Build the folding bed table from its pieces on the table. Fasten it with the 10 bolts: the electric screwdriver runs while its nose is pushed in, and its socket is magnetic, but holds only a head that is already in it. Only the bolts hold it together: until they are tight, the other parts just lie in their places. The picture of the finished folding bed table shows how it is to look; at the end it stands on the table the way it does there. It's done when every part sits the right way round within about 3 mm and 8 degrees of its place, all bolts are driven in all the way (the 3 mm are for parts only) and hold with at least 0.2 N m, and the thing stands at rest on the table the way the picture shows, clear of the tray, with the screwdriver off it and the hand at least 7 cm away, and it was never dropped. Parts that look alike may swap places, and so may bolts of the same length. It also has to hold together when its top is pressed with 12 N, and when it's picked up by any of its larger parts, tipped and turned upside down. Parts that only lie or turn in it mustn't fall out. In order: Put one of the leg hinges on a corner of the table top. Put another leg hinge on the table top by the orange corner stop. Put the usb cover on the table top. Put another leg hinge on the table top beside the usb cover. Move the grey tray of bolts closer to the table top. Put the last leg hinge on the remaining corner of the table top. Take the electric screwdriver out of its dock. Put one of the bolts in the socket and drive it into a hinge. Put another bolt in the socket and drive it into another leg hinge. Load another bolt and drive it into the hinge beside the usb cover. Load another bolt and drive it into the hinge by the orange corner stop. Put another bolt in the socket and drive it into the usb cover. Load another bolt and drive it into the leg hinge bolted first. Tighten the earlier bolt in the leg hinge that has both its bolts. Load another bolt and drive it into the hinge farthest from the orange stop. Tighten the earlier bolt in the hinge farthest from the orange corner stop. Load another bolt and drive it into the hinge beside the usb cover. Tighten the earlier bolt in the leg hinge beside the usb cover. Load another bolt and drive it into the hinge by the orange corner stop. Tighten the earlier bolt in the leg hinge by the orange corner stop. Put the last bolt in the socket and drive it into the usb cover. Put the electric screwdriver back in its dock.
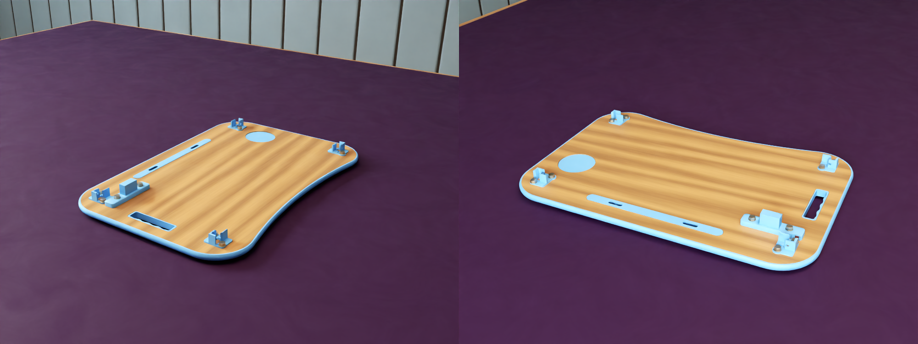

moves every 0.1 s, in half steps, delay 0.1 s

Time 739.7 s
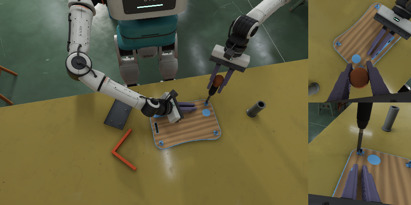C564 R552712347577557528534500406010e437643354 L567676351484593466410501543034e627609429

hold
hold
hold
hold
hold
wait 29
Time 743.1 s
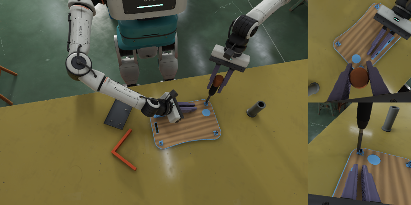C564 R552712347577557528534500406010e437643354 L567676351484593466410501543034e627609429

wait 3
L500498500
L500494500
L500488500
L500478500
L500468500
L498466498
L496460498
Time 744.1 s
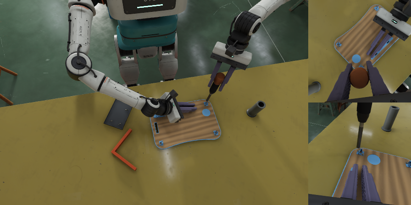C564 R552712347577557528534500406010e437643354 L567671351484593467410500543034e627608429

R498500500 L490460498e492478496
R498492500e502484496 L482464495
R496480500502500504500 L474472493
R494468502504504504503 L466478491
R484468501514512511503 L462484491
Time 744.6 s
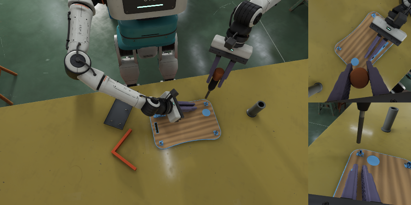C564 R552709347576559528534502406010e437640353 L562662350484593467410500543034e625603426

R468474497523522519503 L460484490
R456484496533534525496 L460484488
R446492498541542530500 L460486488
R440498500545548534500 L460486490
R438502498545552536500 L460484492
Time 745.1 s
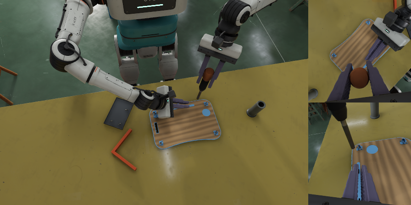C564 R541704346570567525501533406007e432625351 L551658347484593467410500543034e619598418

R438502498545554536500 L460482492
R438502500543554534500 L460484490
R436504500539556532500e507430514 L460486490
R436502498537558531500 L460486490e471478477
R436500498537558533500e505442516 L460484490
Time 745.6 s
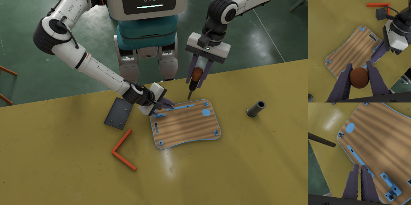C564 R523705346559578519444557440007e430606354 L540655344484593467410500543034e613593410

R438500500535560531500e495456516 L460484488
R436502500531562531500e487464516 L460486488
R436500498529564529500e485466515 L460486490
R438500500529566529500e487468514 L462486493
R438500500527566529500e481476513 L468488493
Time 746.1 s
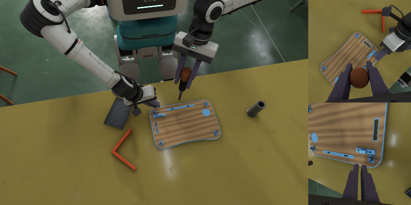C564 R506704346546588514411546502007e428593358 L529651341484593467410500543034e604588403

R436500498525568527500e472484511 L476488495
R436500500523570527500e468490511 L484492497
R438498498519570525500e468490511 L492494498
R438500498517570525500e468492511
R438500498515572525500e468496511 L500498500
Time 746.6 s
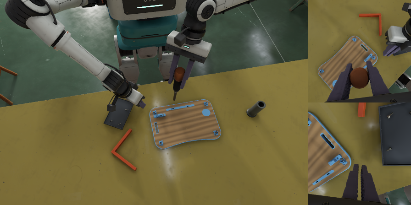C564 R489704345531595509426519564007e420589361 L525649340484593466410500543034e600586400

R438502498513570523500e470498511
R446506498509560518500e476502507
R458514498507548514500e482510501
R474524501506532510500e492516494
R488528500502516506500e500520490
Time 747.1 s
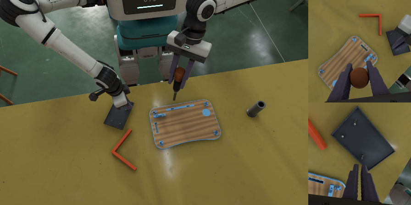C564 R475706345518598505469501595007e412589364 L525649340484593466410500543034e600586400

R496526500500506502500
R498518502e498516492
R500510502
hold
hold
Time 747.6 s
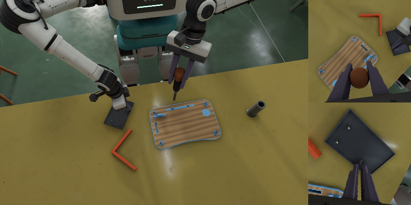C564 R474711345517598504473500596007e412593361 L524649340484593466410500543034e600586400

hold
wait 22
R500500500500500500503
R500502500500500500503e494510500
R500502500500500500503
R500504500500498500503e490516498
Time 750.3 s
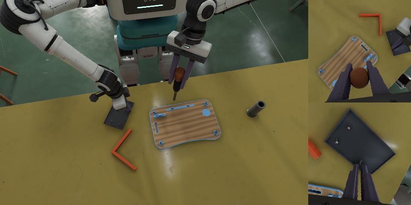C564 R474712345517598504473500596010e412594361 L525649340484593466410500543034e600586400

R502504500500496500497
R502506500e490518496
R502506500500498500500
R500508500e492518498
R500508500
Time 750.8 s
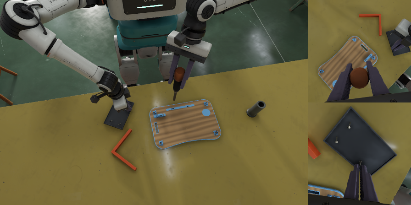C564 R474713345517598505471500596004e409598361 L524649340484593466410500543034e600586400

R496506498e486518499
R490504498
R486504497e480516503
R486504497
R486502495e478516505
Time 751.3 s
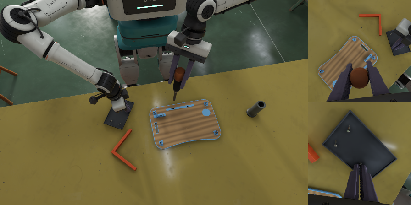C564 R472715345517598505471500596004e405602361 L525649340484593466410500543034e600586400

R486500495
R486500495e480516505
R486498495500500502504
R492494498498500504500e492508502
R498490500498500508500
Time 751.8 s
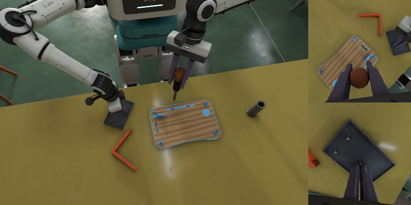C564 R469714343516599505471500596004e400606362 L524649340484593466410500543034e600586400

R502488502496500512500e510500494
R502484502495500514500e514502493
R500490502498500510500
hold
hold
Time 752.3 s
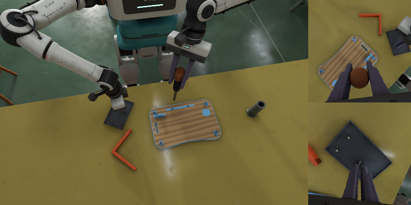C564 R469712344507600502471500596007e402606361 L525649340484593466410500543034e600586400

hold
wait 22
R502504500500502500500e500508498
R502512500500508500500e500518496
R502518500500508500500
R500516500e498522498
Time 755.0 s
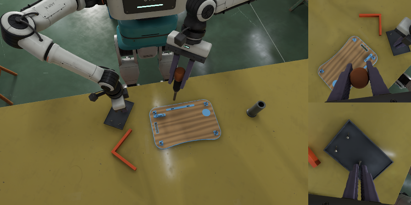C564 R469713344507600502474500597007e402608360 L525649340484593466410500543034e600586400

R500510500500502500500
R500506500
hold
R500502500
R500502500500500500493
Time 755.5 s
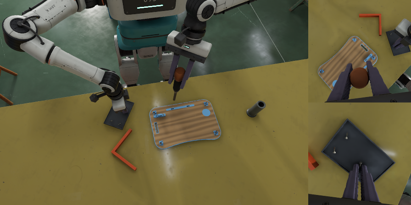C564 R469715344507600502475500597007e402611360 L525649340484593466410500543034e599586400

hold
hold
hold
hold
hold
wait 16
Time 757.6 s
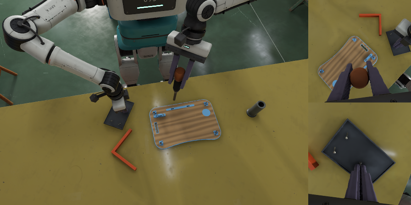C564 R469715344507600502475500597002e402611360 L525649340484593466410500543034e600586400

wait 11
R498498500
R498492500
R502484500500496500500
R504478498498488496500
R508478496498476490500
R512480498501464484500
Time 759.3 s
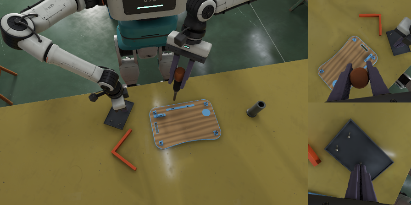C564 R470712344509600502469501595002e401609361 L525649340484593466410500543034e600586400

R514486499501450480500
R518492497497440474500
R520496495493434470500 L498498500
R520496495491434468500 L494498500
R518496495487434467500 L482498497
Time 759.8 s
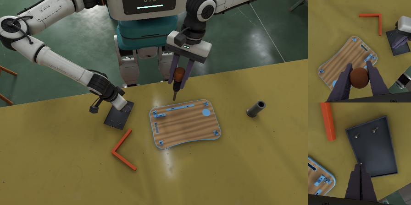C564 R474709343529595509427516567002e393615365 L524649340484593466410500543034e599586400

R518496497483436465500 L466498495
R518494497479438465500 L446498490
R518494497477438463500 L428498487
R518494497475440463500 L425498485e435486467
R518494495471442463500 L430498487
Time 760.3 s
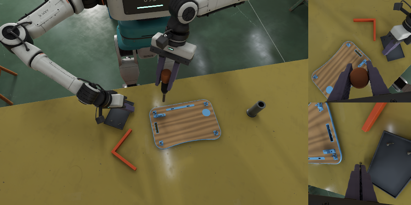C564 R479708341551584517414550511002e387625369 L511649338485593467410500543034e590585394

R518492495470444461500 L446498492498500502500
R518492497468446459500 L464498495
R518492497464448459500 L480498495
R518494497462452458500 L492498500
R520492497460454458500
